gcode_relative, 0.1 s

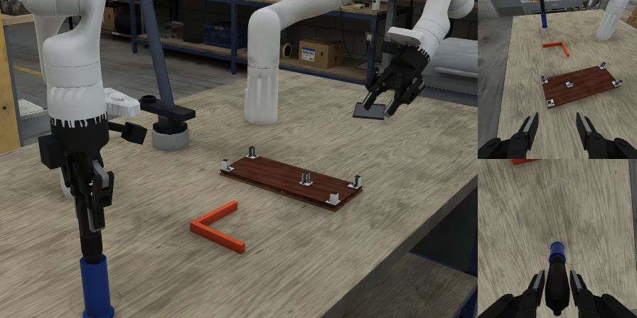R 439 -587 183, 0 1 -100, 98 -21 0, 38. L 526 150 186, -18 -67 -72, -97 25 1, 56. Camera 1074 -1027 571, -58 72 -38, 77 63 1

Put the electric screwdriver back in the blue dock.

T1 G91 G1 X0.0 Y0.0 Z0.0 A0.0 B0.0 C0.0 S55.6
